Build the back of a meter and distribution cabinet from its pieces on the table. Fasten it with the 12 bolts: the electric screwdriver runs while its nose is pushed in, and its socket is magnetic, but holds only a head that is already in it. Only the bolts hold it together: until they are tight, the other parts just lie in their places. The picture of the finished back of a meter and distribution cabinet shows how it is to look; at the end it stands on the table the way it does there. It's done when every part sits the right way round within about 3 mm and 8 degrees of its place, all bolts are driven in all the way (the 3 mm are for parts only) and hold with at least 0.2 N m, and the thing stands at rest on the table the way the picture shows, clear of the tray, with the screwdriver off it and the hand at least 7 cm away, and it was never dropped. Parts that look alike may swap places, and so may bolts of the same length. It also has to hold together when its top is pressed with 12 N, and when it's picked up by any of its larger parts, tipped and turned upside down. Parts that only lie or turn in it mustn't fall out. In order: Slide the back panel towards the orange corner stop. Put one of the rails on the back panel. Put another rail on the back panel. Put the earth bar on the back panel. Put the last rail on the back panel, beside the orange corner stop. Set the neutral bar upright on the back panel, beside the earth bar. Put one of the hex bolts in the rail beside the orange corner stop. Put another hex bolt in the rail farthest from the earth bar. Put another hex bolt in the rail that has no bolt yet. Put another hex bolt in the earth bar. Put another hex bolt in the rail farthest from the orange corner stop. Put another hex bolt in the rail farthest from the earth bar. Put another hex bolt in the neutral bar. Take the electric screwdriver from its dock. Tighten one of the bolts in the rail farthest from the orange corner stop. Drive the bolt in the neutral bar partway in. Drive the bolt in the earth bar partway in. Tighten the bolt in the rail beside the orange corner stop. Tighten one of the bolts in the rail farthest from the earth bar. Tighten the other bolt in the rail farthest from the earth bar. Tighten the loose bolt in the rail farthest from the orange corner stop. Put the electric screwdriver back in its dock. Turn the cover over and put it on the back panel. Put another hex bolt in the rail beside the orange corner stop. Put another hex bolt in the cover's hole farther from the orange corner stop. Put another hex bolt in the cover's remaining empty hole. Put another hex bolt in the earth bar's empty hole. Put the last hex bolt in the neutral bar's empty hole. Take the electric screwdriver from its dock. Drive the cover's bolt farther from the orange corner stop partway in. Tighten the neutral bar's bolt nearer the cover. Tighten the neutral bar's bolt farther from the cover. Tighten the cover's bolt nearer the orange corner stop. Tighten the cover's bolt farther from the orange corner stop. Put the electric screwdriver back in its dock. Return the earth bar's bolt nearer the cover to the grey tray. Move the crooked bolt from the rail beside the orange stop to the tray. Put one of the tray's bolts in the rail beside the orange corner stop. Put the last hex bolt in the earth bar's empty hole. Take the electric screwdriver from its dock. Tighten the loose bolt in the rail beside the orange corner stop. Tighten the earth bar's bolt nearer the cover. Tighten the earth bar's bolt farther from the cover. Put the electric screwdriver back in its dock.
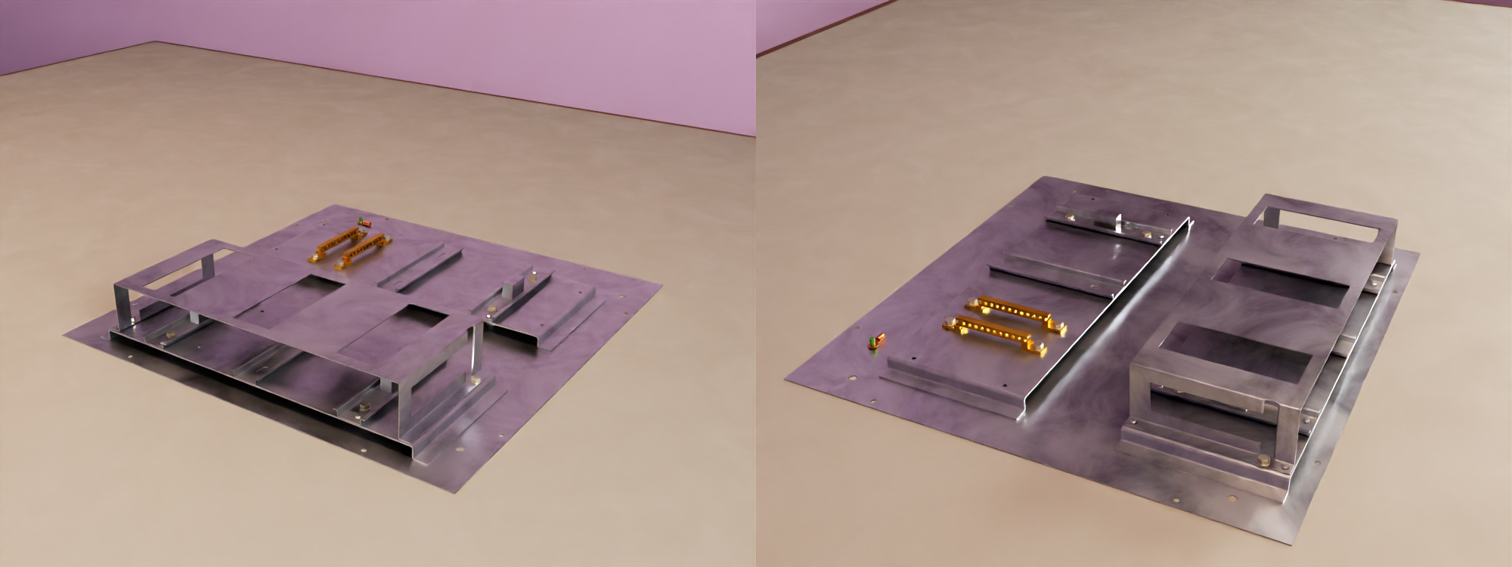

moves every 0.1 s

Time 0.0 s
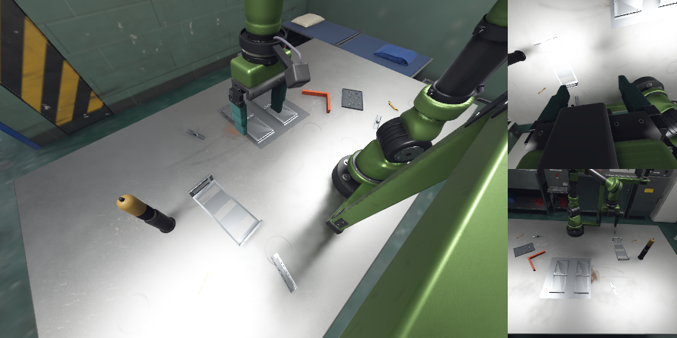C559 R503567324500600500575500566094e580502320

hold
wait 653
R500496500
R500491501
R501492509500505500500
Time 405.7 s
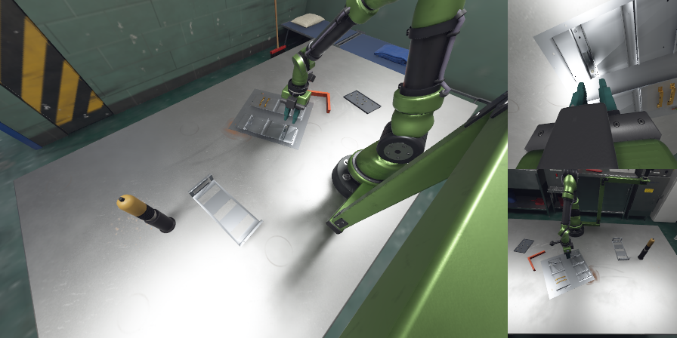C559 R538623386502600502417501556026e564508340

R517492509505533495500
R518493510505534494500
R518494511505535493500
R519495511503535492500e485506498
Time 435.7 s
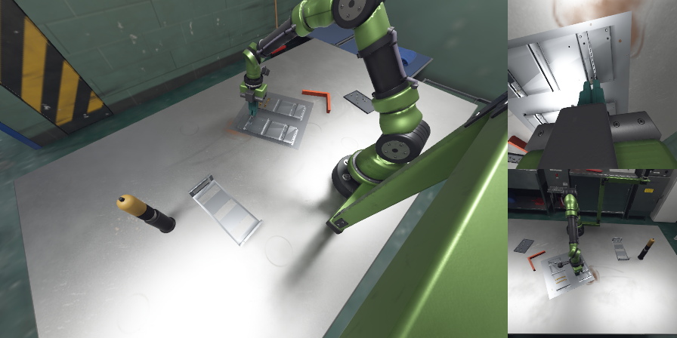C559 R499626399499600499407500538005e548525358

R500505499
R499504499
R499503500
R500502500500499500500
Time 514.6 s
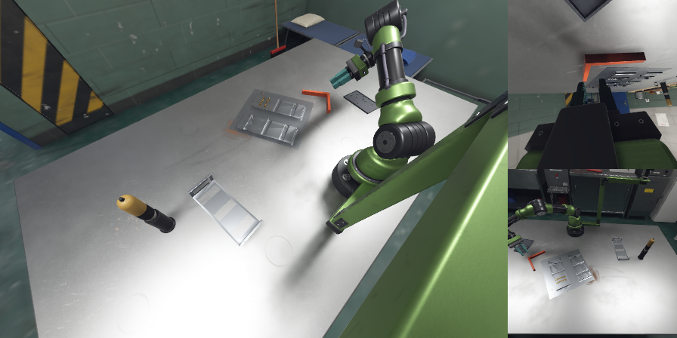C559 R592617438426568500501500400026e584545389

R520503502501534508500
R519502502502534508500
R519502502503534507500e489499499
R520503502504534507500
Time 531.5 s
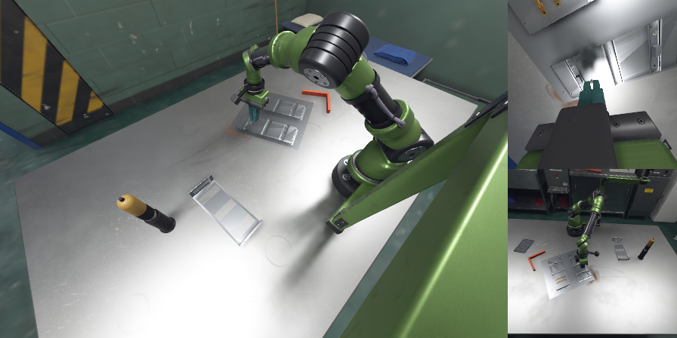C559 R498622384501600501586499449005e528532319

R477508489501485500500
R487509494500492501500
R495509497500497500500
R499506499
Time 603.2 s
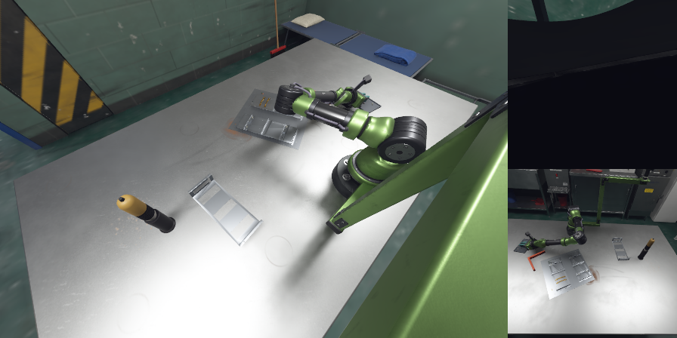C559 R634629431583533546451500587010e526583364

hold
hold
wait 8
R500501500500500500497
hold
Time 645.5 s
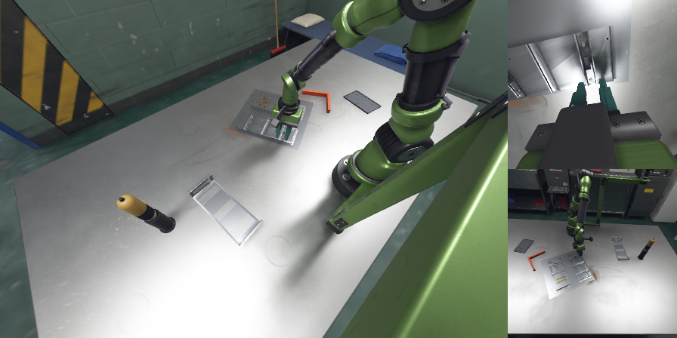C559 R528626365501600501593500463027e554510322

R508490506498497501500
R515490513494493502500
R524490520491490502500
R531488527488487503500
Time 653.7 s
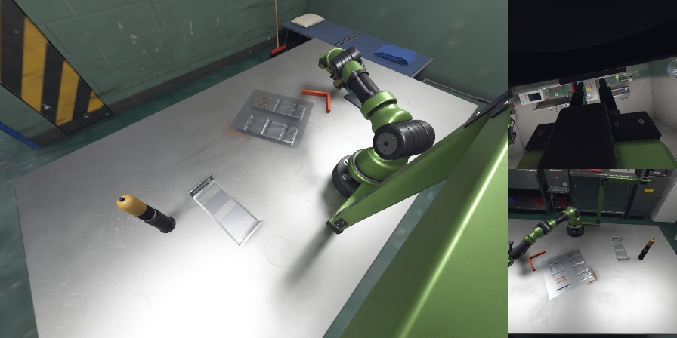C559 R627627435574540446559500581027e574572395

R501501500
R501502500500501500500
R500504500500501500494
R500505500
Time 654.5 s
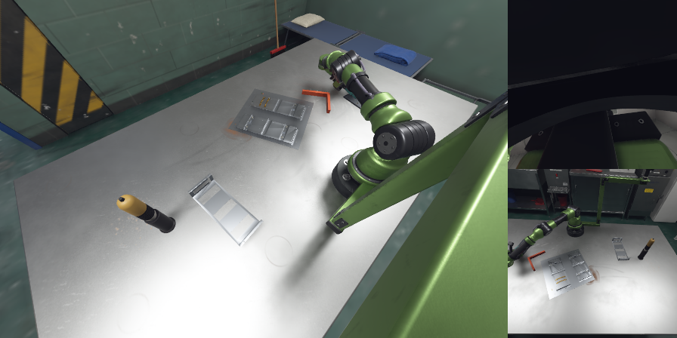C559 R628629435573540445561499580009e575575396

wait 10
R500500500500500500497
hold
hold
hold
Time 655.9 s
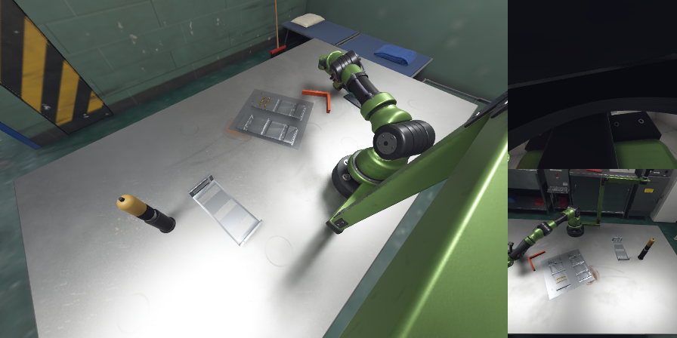C559 R628629435573540445560499580009e575575396

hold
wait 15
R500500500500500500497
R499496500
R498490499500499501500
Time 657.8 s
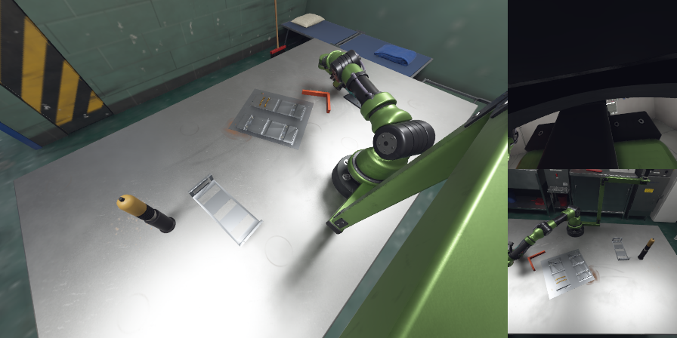C559 R627628435573540445560500580006e575575396

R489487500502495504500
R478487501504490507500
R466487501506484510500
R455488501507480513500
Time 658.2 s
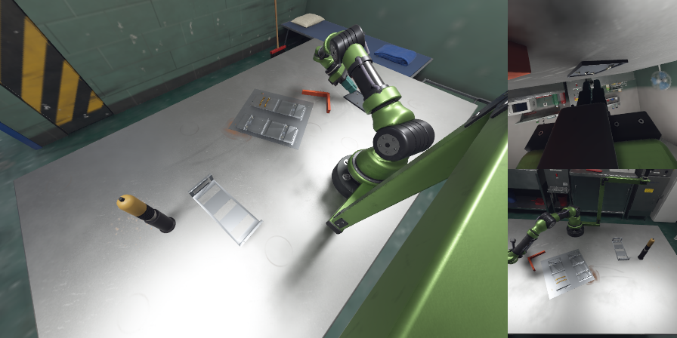C559 R616622435576553463544500590007e566557390

R449490500506477516500e476444467
R447491499505476518500
R445493500504475519500
R443494501502474519500
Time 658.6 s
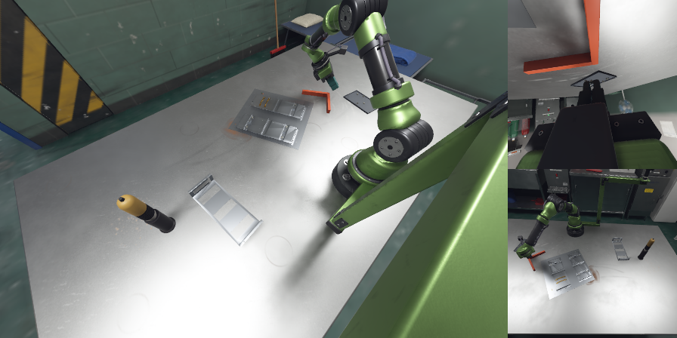C559 R592618435567574495507500600006e559534375

R442495500500474520500
R441497499498473521500
R442498499496473520500
R443499499494473520500
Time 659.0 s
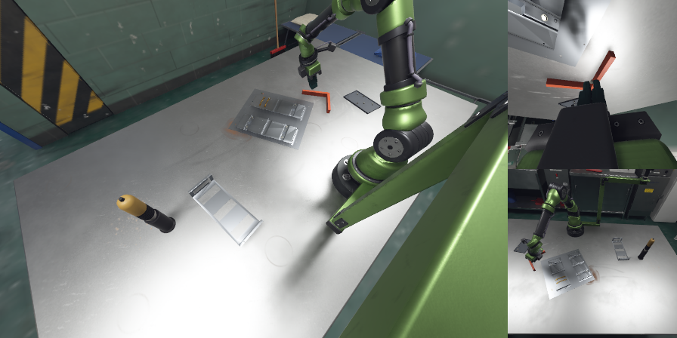C559 R565617434538591514466500594006e564522365

R442501500492473519500
R441503500490473518500
R441506500488473517500
R441509502487473516500
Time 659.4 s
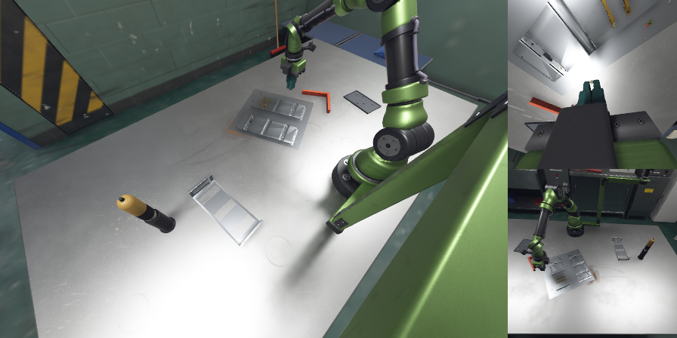C559 R539618434508599508430500572006e568523369

R444512503486474514500
R449514502485476512500
R457513501487480509500
R468511501490485507500
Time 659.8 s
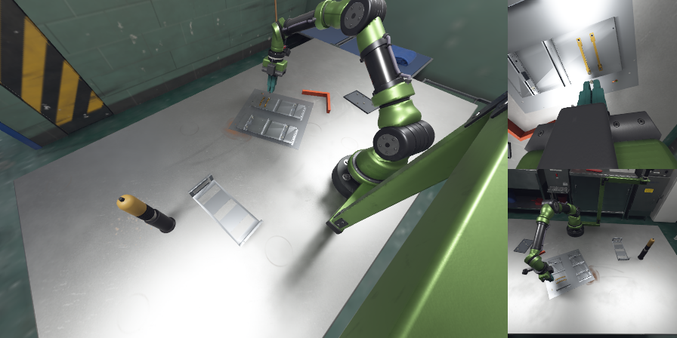C559 R518623435492599487410499544006e565539381

R480511501493490505500
R490512500496495502500
R495509500
hold
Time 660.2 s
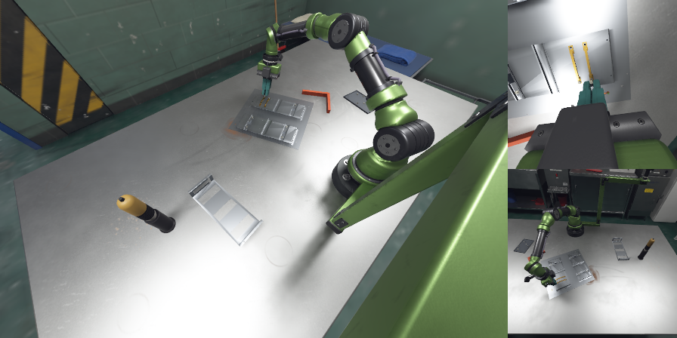C559 R513627435490598482407498538006e561548385

hold
hold
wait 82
R499502499
R499503498
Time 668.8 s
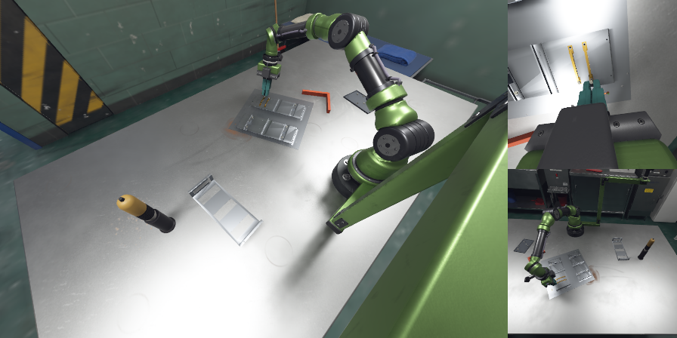C559 R513628435490598482408498538006e561548385

R499503498
R500502500
R500501500
hold
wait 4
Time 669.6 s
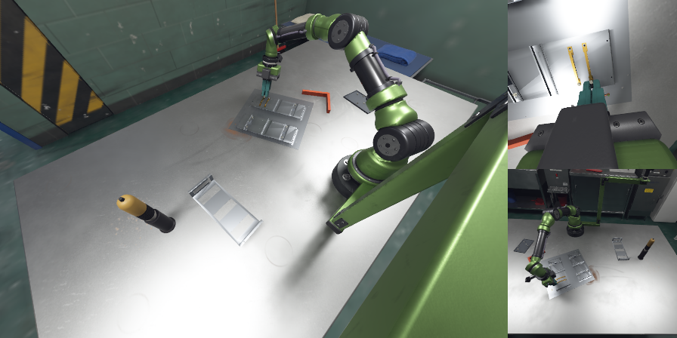C559 R513629435490598482408498538006e561548385

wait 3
R500501500
R500502501
R500502501
R500502501
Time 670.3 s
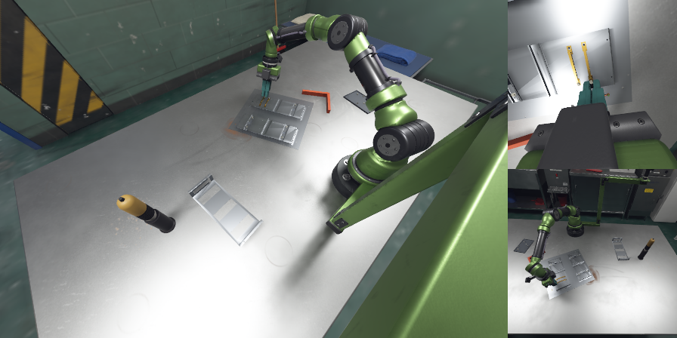C559 R513629435490598482408498538006e561548385

hold
hold
R500501499501499500500
hold
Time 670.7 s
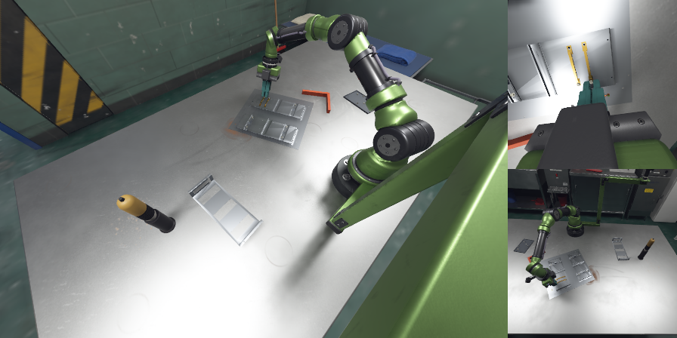C559 R513630435490598482407498537006e561548385

R500500500
hold
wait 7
R501501499
hold
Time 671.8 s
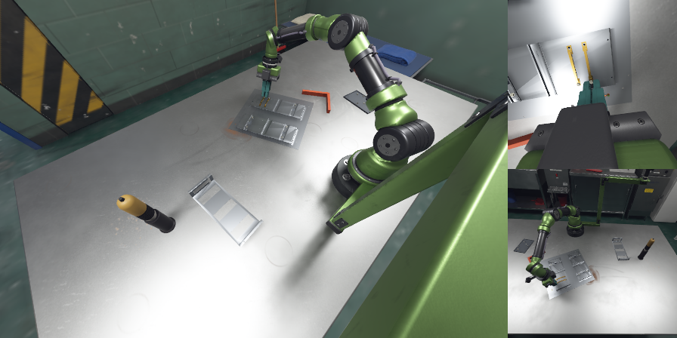C559 R513630435490598483407497537006e561548385

hold
R501501500499500500500
hold
R500501500
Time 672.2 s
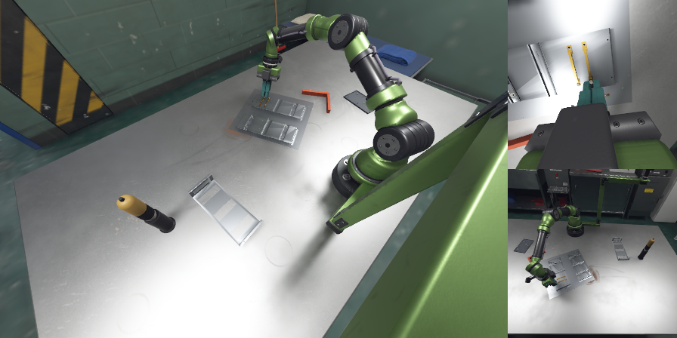C559 R513630435490598482407497537006e561548385

hold
R500501499
hold
hold
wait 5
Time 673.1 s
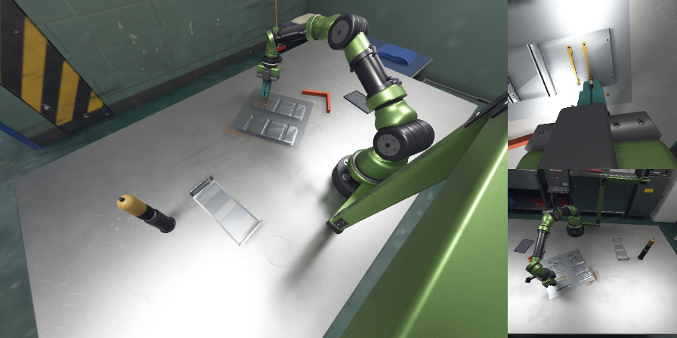C559 R513630435490598482407497537006e561548385

hold
hold
hold
hold
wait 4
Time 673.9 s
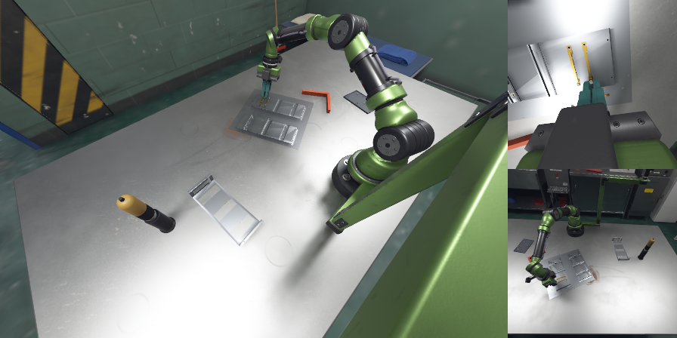C559 R513630435490598482407497537006e561548385

hold
hold
R500500500
hold
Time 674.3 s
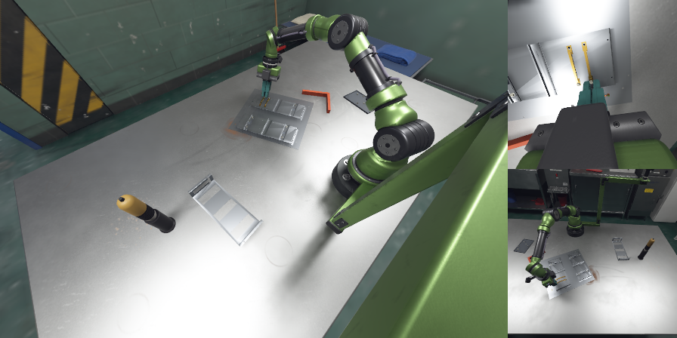C559 R513630435490598482407497537006e561548385

hold
hold
hold
hold
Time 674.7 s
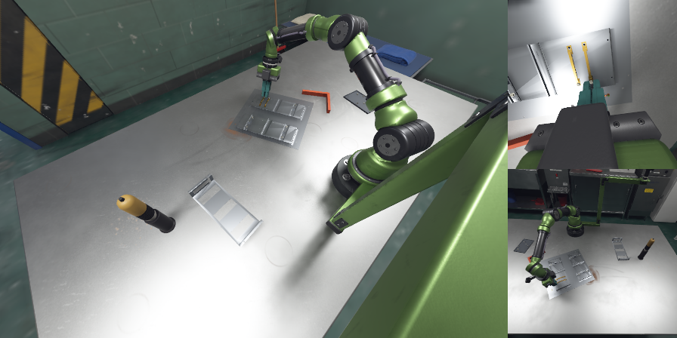C559 R513630435490598482407498537006e561548385

hold
hold
R500500500500500500510
hold
hold
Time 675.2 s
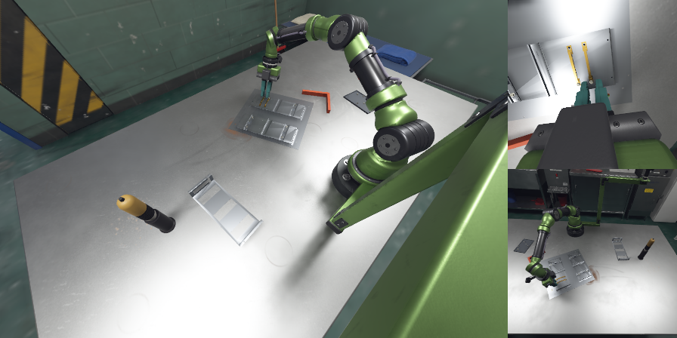C559 R513630435490598482407498537016e561548385

hold
hold
R500499500
R500498500
R500496500
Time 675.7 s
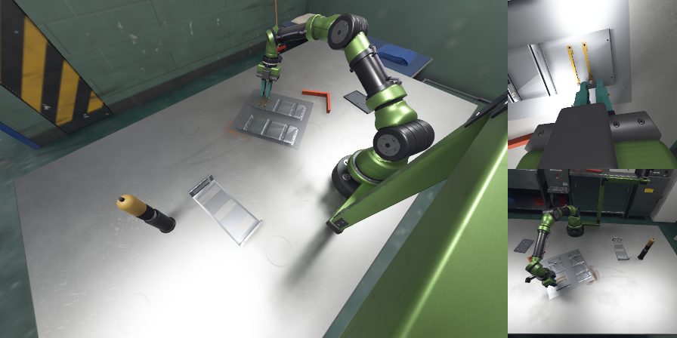C559 R513629435490598482407498537016e561548385

R500495500500500500510
R500495500
R500496500
hold
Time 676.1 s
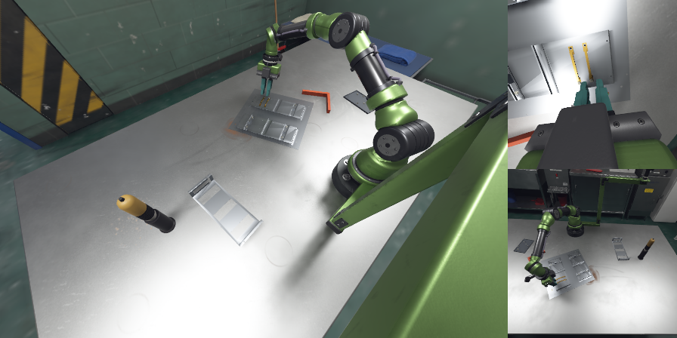C559 R513627435490598482407498537022e561547385

hold
hold
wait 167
R500497500
R499491500
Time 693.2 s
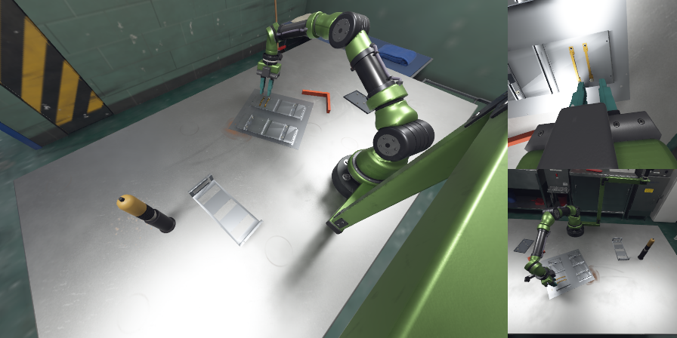C559 R513626435490598482407498537026e561547385

R496484493500502500534
R492479480499504500500
R486477469499505500500
R482477461499507501500
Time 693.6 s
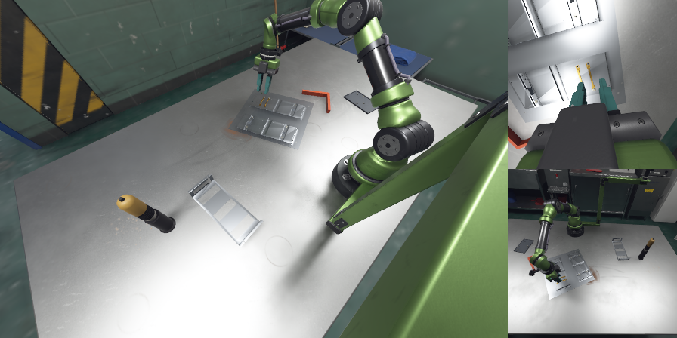C559 R508617425488598482410497543034e562538380

R480479456498508501500
R480480454498508500500
R480481454498508500500
R479483455498508501500
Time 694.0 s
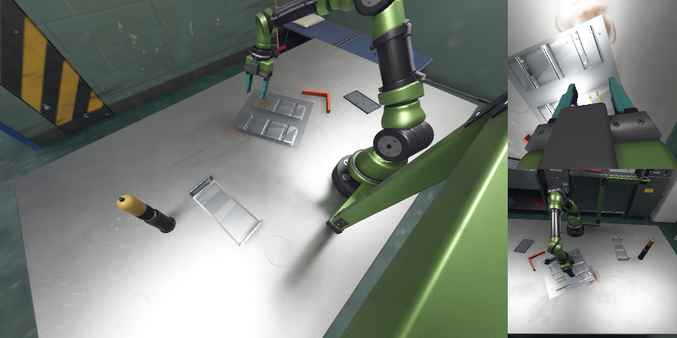C559 R499608404485597481416498555060e562525368

R479484455497508501500
R479484454497509501500
R479484454498509501500
R479484454498508501500
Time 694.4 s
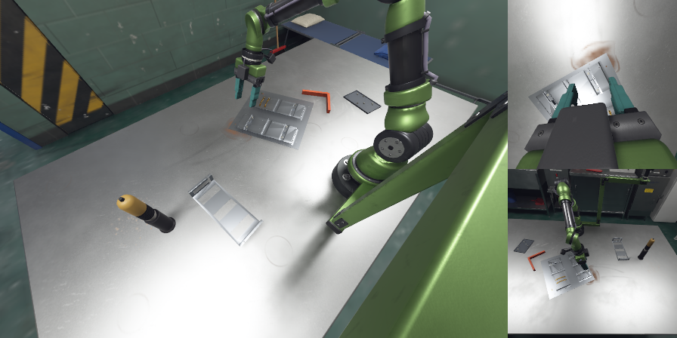C559 R490601384481596480424498565060e562517358

R478484454498508501500
R478486452498508501500
R479488451498508501500
R479488452499509501500
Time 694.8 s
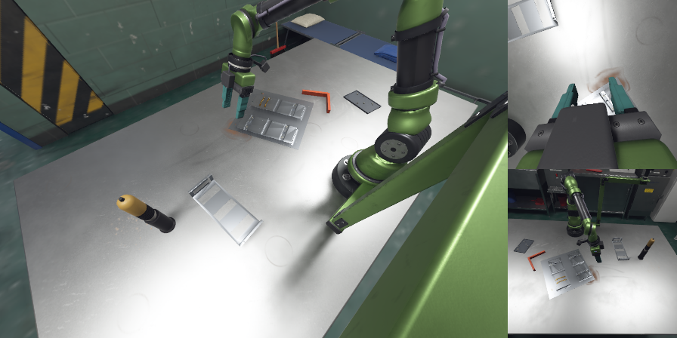C559 R480595363477595481433499575060e561512348

R478488452499509502500
R478487451498508502500
R479487451498508501500
R478488451498509501500
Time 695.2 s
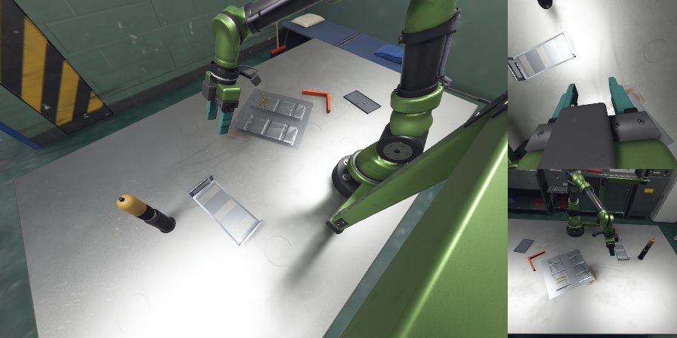C559 R471590341472594482444499583060e559510339

R478489452499509502500
R478490453499509502500
R478491454498509502500
R478492454498509502500
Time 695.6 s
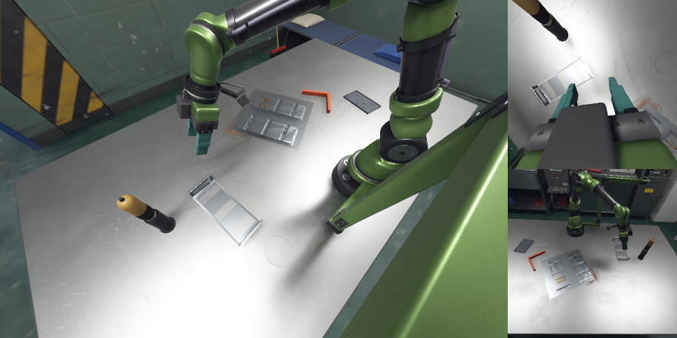C559 R461585320468593485456500590060e555510331

R478493452499508502500
R479495451499508502500
R479496452499509502500
R479497453499509502500
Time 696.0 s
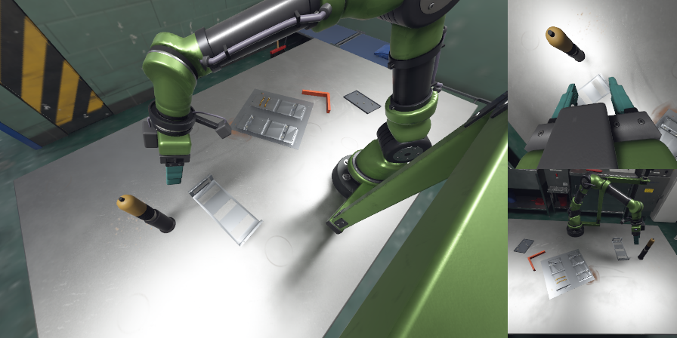C559 R451583298463592488468500595060e548513323

R479500457499508502500
R479504463499507502500
R481507473499505502500
R486509487
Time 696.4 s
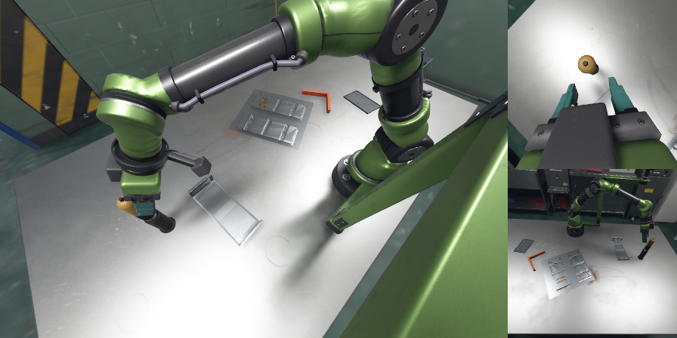C559 R443585284461591491477500597060e539520313

R491507496
hold
hold
hold
hold
R500500500
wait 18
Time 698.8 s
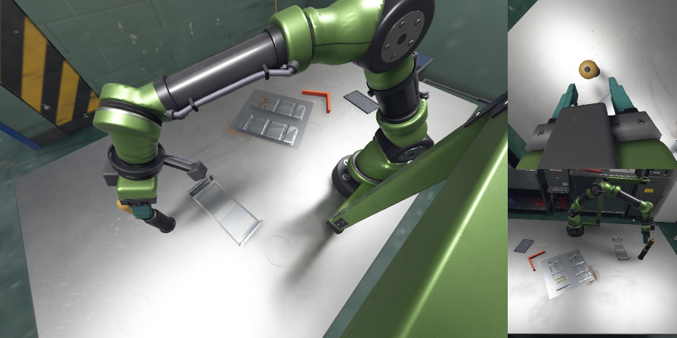C559 R441586283460591490477500597060e537522313

R498503499
R494507498
R489511497
R484516496
